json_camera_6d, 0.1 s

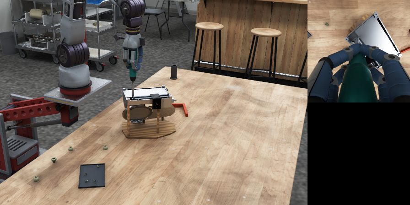R -88 -153 1594, -1 90 43, 41 -39 83, 0, tips 21 -4 144, 18 7 145, -18 3 145, -18 -8 145. Base. Camera 825, 2 -92 -40
{"arm": {"position": [-0.088, -0.153, 1.594], "rotation": [-0.913, -0.185, 0.364, 0.408, -0.388, 0.827], "gripper": 0.000, "thumb": [0.021, -0.004, 0.144], "index": [0.018, 0.007, 0.145], "middle": [-0.018, 0.003, 0.145], "ring": [-0.018, -0.008, 0.145]}, "base": [0.000, 0.000, 0.000]}

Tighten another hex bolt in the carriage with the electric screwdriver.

{"arm": {"position": [-0.088, -0.158, 1.592], "rotation": [-0.913, -0.184, 0.365, 0.409, -0.388, 0.826], "gripper": 0.000, "thumb": [0.018, 0.014, 0.133], "index": [0.018, -0.023, 0.124], "middle": [-0.018, -0.026, 0.123], "ring": [-0.018, 0.023, 0.125]}, "base": [0.000, 0.000, 0.000]}
